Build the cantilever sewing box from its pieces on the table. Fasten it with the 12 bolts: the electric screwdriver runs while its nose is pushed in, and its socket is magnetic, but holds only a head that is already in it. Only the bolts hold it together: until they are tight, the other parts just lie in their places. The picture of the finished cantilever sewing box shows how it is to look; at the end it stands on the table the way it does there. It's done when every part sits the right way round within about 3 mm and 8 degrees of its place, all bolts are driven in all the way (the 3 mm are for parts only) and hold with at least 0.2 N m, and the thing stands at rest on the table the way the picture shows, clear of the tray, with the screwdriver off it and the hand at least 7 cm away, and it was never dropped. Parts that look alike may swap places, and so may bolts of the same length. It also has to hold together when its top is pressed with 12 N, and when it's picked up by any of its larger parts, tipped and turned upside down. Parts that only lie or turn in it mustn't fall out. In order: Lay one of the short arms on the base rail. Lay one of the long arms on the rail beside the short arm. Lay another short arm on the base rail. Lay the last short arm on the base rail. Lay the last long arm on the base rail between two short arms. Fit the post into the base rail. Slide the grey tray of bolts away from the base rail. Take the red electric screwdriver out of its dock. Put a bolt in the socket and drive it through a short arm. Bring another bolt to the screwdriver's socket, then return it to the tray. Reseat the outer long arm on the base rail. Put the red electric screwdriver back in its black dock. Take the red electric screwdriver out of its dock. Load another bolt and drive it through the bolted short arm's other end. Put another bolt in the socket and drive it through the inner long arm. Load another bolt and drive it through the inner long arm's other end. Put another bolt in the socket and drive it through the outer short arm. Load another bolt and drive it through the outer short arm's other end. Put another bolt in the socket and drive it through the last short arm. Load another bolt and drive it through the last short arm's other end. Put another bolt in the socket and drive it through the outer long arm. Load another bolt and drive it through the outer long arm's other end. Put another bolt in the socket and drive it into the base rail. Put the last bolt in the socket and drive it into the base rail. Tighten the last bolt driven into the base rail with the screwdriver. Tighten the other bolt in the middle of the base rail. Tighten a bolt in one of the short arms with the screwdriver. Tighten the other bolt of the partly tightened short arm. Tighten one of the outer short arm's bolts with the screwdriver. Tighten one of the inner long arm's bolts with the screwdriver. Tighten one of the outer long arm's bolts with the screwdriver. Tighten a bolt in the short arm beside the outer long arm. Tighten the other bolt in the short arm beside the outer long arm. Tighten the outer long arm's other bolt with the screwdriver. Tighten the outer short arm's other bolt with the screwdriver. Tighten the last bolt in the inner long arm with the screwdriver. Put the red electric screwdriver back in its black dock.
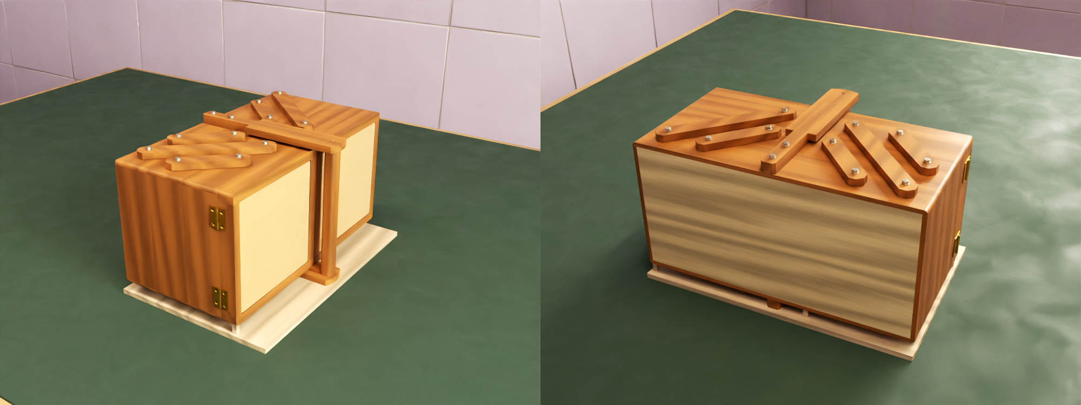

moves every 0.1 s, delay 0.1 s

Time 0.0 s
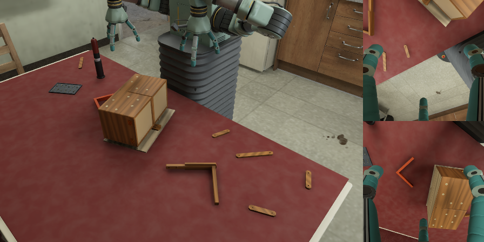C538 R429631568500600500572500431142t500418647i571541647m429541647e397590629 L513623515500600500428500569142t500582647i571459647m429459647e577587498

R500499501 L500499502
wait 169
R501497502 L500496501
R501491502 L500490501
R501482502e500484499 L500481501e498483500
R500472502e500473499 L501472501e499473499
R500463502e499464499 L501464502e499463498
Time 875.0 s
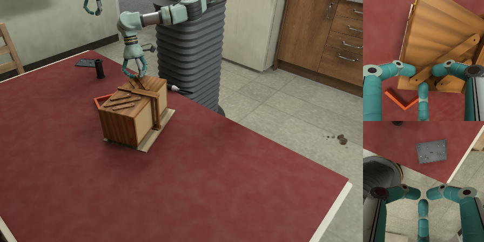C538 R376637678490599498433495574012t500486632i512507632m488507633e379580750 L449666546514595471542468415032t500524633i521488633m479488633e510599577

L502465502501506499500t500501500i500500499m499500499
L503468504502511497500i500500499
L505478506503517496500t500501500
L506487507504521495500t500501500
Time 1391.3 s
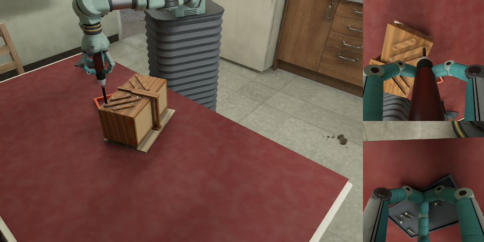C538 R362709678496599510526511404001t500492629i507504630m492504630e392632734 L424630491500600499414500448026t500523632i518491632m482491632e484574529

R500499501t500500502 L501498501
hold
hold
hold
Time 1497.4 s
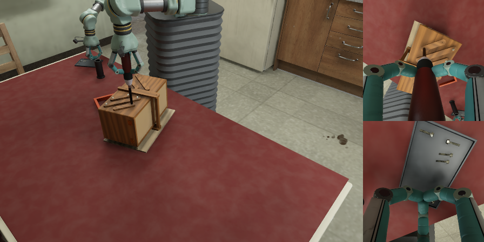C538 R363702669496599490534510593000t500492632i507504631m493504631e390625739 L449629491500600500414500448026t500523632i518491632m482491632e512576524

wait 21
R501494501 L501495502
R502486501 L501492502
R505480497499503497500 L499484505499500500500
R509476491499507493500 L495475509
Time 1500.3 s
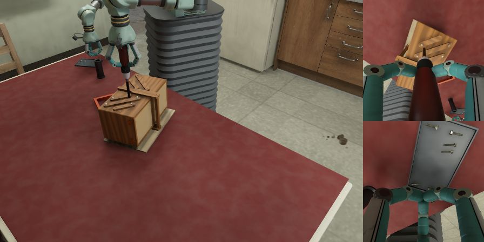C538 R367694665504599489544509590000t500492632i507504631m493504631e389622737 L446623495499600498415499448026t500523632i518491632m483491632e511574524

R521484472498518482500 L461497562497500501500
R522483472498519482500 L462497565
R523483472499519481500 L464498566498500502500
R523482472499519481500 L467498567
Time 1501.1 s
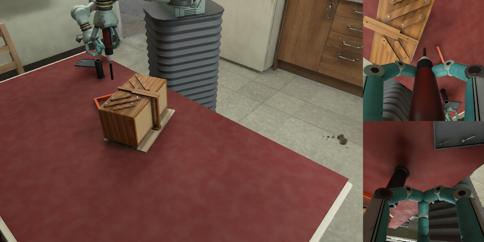C538 R380685647534592478574488567000t500492632i507504631m493504631e388625724 L424622531497600493414494449026t500523632i518491632m483491632e496570526

R520484469501518481500 L474503568
R520486469502518481500 L477503569502500500500
R519488469502518481500 L479503570
R519490469502517480500 L482505571502500499500
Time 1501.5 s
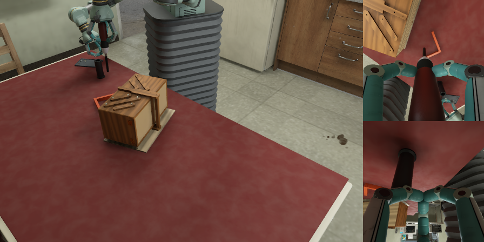C538 R386680637547584471581473552000t500492632i507504631m493504631e388628718 L416624551497600494414494449026t500523632i518491632m483491632e484569530

R518492470502517480500 L484505572503500499500
R519493470503517480500e509519475 L486506574
R519494470503517480500 L489507571503500498500
R518493470504516480500 L492509565503500498500
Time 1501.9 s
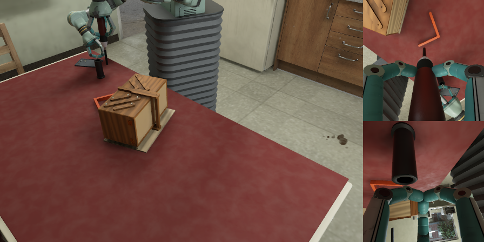C538 R391678627557574464581455536000t500492632i507504631m493504631e390632711 L411626572498600496414496449026t500523632i518491632m483491632e471569536

R517493470504516480500 L496511549
R517493470504516479500 L498512531
R517495470504516479500 L500510515
R517495469504515479500
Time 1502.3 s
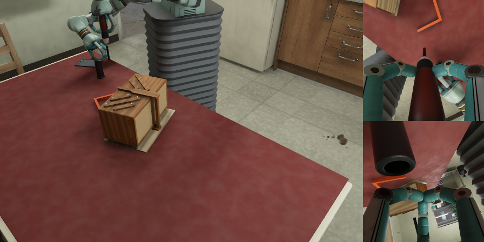C538 R396676618565562456575437521000t500492632i507504631m493504631e393637705 L409629589500600498414499449026t500523632i518491632m483491632e460571542

R517495469504514479500
R516494469504514479500
R516495470504514479500
R515496470505514478500
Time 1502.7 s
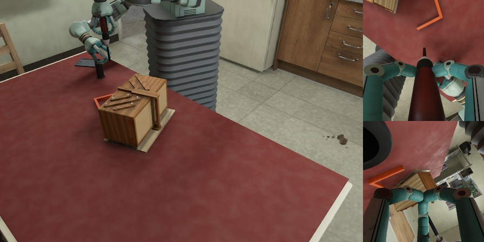C538 R401675608570549448561421508000t500492632i507504631m493504631e397642698 L409631590500600498414499449026t500523632i518491632m483491632e459572542

R515499470505514478500
R514503470505513478500
R514507471505513478500
R513509472505513477500
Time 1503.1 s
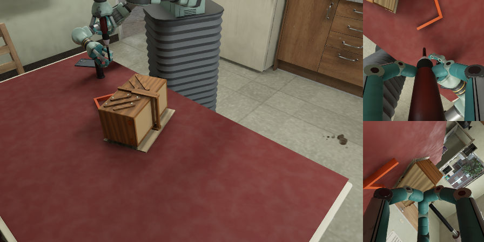C538 R405674597572534439540408495000t500492632i507504631m493504631e403648690 L409631590500600498414499449026t500523632i518491632m483491632e459572542

R512509475504511479500
R511508479503509483500
R508505485502507488500
hold
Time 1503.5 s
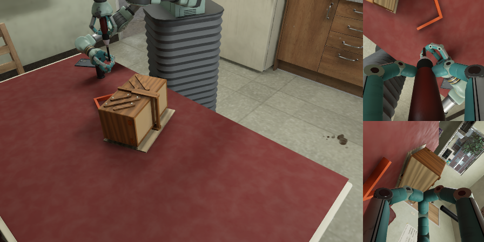C538 R408677589571523433520403488000t500492632i507504631m493504631e408651685 L409631590500600498414499449026t500523632i518491632m483491632e459572542

hold
R501499501
hold
hold
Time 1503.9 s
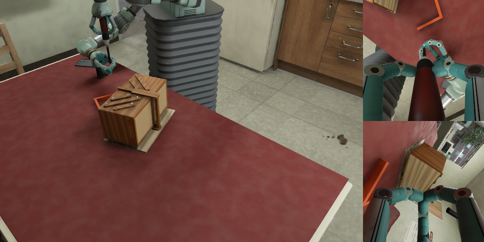C538 R409678587569519431514402487000t500492632i507504631m493504631e409652684 L409631590500600498414499449026t500523632i518491632m483491632e459572542

hold
hold
Li482510486
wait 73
Li483511486
hold
hold
hold
hold
hold
hold
hold
hold
hold
hold
hold
hold
hold
hold
hold
Lm517512486
hold
hold
hold
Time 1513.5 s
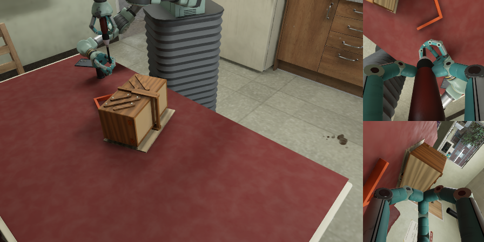C538 R409678587569519431514402487000t500492632i507504631m493504631e409652684 L409631590500600498414499449026t500523632i518491632m483492632e459572542

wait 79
L501500501500504500500
L501504499500511500500
L502508497500518500500
L502510496500521500500
L502509497500520500500
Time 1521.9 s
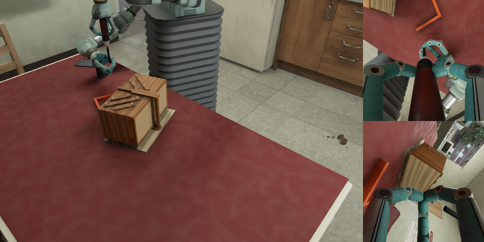C538 R409678587569519431514402487000t500492632i507504631m493504631e409652684 L409633589500600499409499458026t500523632i518491632m483492632e460573542

L502507498500515500500
L502504500500510500500
L502502501
hold
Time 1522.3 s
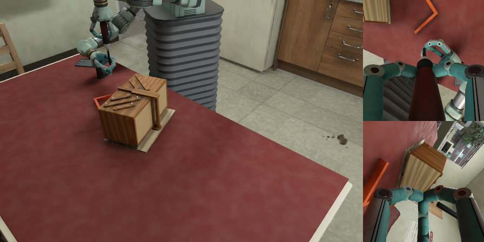C538 R409678587569519431514402487000t500492632i507504631m493504631e409652684 L409636588500600499404500473026t500523632i518491632m483492632e461574541

hold
L501499501
hold
hold
hold
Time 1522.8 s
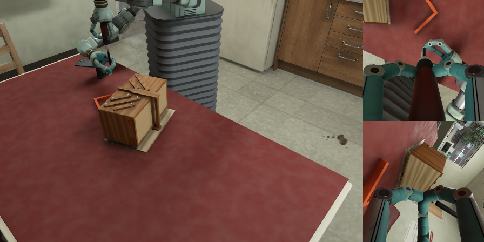C538 R409678587569519431514402487000t500492632i507504631m493504631e409652684 L409637588500600499403500474026t500523632i518491632m483492632e461574541

hold
hold
hold
hold
hold
hold
hold
hold
hold
hold
hold
hold
hold
hold
hold
hold
hold
hold
hold
hold
hold
hold
hold
hold
hold
hold
hold
hold
hold
hold
hold
hold
hold
hold
Li483510487
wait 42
L500498501
Li483511487
L499499501
hold
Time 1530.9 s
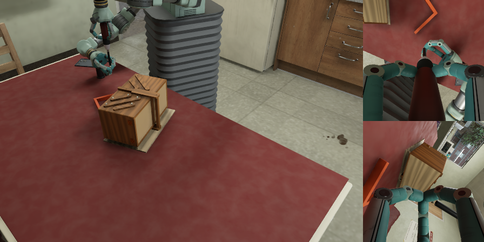C538 R409678587569519431514402487000t500492632i507504631m493504631e409652684 L409637588500600499403500474026t500523632i518491632m483492632e461575540

L500498502
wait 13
Lm518511486
hold
hold
